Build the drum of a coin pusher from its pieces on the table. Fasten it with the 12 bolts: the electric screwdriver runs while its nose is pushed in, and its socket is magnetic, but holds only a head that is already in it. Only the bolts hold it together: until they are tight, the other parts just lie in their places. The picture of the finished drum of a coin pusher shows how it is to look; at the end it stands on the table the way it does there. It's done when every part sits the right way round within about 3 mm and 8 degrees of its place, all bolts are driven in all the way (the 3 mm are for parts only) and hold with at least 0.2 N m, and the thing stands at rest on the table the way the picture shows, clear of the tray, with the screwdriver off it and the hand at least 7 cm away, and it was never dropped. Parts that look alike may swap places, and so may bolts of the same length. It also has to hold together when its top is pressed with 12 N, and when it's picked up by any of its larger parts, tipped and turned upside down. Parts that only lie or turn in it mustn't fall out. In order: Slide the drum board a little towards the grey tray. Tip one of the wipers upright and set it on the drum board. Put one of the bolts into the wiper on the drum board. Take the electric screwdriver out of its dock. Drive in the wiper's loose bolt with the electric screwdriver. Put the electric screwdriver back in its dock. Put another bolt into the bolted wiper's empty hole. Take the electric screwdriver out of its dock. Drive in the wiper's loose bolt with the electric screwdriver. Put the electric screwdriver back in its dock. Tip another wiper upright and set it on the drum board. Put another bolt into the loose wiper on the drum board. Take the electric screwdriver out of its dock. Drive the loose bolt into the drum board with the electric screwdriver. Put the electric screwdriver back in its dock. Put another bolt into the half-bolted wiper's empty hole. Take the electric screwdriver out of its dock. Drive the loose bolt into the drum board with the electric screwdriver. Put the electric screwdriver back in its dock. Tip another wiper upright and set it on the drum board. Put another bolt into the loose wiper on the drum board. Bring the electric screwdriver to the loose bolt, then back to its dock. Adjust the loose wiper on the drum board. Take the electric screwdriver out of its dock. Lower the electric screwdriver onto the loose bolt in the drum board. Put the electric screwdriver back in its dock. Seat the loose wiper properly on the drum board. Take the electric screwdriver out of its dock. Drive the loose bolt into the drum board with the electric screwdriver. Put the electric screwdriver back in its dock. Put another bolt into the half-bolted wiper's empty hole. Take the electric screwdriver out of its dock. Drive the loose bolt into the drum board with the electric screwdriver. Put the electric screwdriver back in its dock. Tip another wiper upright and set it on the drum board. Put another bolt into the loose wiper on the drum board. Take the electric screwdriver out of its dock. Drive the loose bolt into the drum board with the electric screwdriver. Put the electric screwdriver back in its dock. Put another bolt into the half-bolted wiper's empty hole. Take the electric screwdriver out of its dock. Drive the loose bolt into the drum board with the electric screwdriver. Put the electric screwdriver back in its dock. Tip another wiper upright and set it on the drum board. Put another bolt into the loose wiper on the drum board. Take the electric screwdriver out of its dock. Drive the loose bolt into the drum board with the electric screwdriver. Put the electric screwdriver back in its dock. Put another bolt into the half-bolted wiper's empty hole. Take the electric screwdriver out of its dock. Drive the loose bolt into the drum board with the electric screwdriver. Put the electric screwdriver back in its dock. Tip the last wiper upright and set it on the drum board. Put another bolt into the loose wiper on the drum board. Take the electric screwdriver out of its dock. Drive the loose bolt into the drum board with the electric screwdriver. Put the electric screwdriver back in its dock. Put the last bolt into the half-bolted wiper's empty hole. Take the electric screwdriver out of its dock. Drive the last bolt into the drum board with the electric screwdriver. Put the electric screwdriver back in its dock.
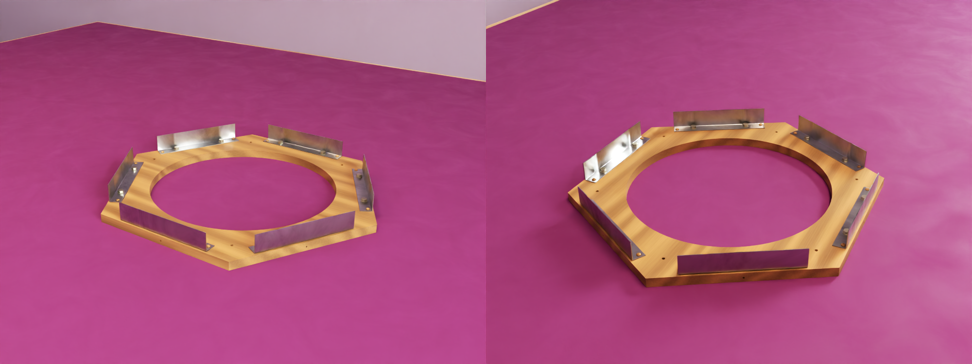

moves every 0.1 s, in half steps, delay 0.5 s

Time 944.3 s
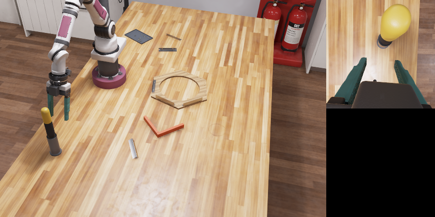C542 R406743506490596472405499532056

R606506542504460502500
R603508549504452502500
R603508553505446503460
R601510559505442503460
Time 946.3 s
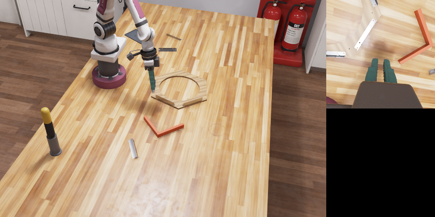C542 R496751568513598485506485401011

R530512605500420504500
R526512605500420504500
R521512605500422504500
R516510607500422504500
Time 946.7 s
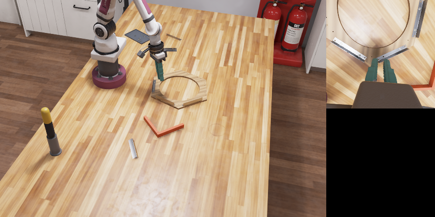C542 R504754588514599492557485419011

R513510608500420504500
R510512609500420504500
R503512610498420504500
R500512613499420502500
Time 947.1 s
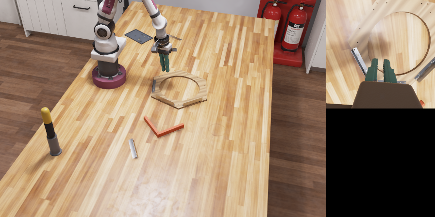C542 R510756609513599497592487462011

R494514615501422503500
R490514615500422504500
R484514614498422504500
R479512614499424502500
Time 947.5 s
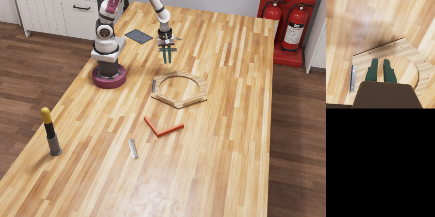C542 R511759631510600500598490517011

R473512613501426503500
R467512613501428503500
R461514610499432502500
R456514607499436502500
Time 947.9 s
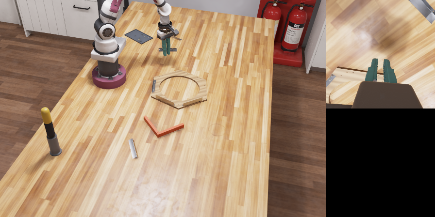C542 R509761654507600501575494566011

R452512606499438502500
R446512600501444503500
R440512598501450503500
R433512595501458503500
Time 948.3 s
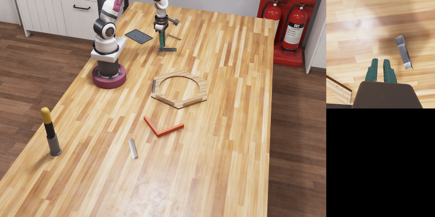C542 R504764674505600501539497592011

R429512590501466503500
R420512584501478503500
R414510579502488501500
R415508568
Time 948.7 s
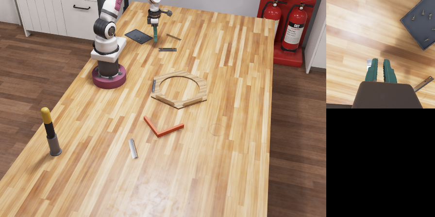C542 R493766695504600500499500600011

R423508554
R437506539
R455504525
R474504512
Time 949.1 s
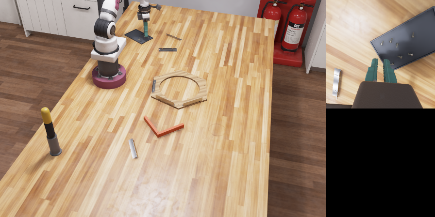C542 R476769714504600500478501597011

R488502506
hold
hold
hold
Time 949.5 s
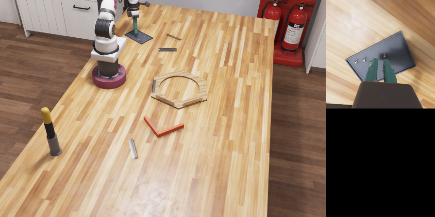C542 R464770722504600500477501597011

hold
hold
hold
hold
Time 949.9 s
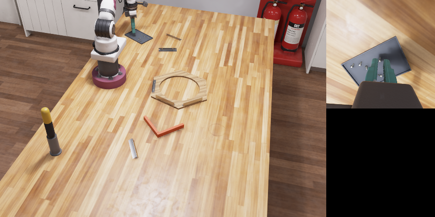C542 R461770723503600501477500597011

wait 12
R506510501
R518532504
R524544505
R517532501
hold
hold
hold
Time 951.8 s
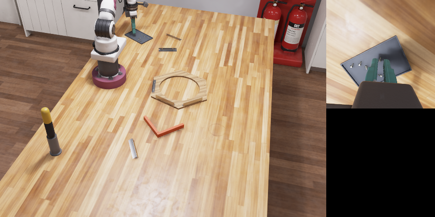C542 R463773724503600501477500597011

hold
hold
hold
hold
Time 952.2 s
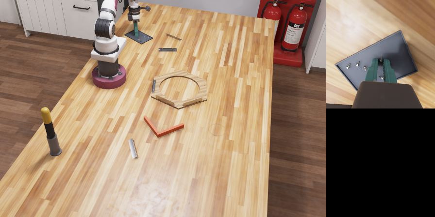C542 R465777724503600501477500597011

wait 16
R500500500500500500489
hold
hold
hold
hold
hold
hold
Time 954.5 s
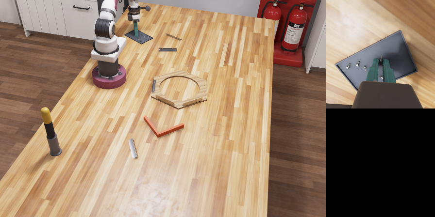C542 R465777724503600501477500597006

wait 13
R502494501
R509478500
R523466489498504499500
R546466464494510499500
R563470441487518498500
R566476421479532497500
R561480407470544493500
R554484400467552491500
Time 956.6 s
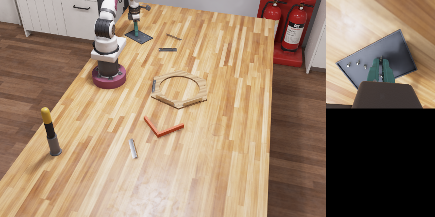C542 R467774724503600501477500597006

R550488395463554489500
R548490394463556489500
R545490395462556487500
R542490394463554485500
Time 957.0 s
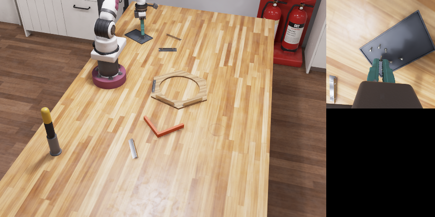C542 R477769713503600494490507599006

R538492392461554484500
R534492390461552484500
R532492389461552484500
R531492388459552483500
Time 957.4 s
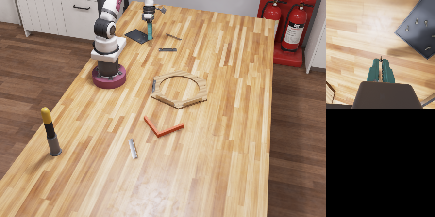C542 R488766693502595470528528592006

R529494388458550482500
R526494388458546480500
R524496388458546480500
R521496386458544480500
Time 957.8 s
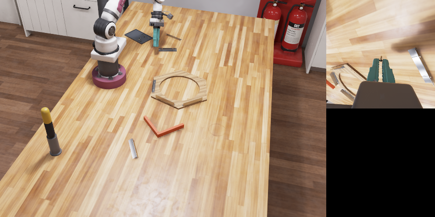C542 R497764668494584446566544561006

R519498385458542480500
R517498384457540479500
R514498385457538479500
R510500385456536481500
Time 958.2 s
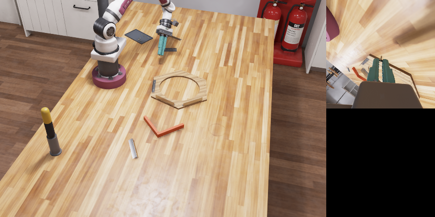C542 R503763645481568429586546522006

R506502385456532481500
R501500385458530482500
R497502386461526484500
R489504387468520487500
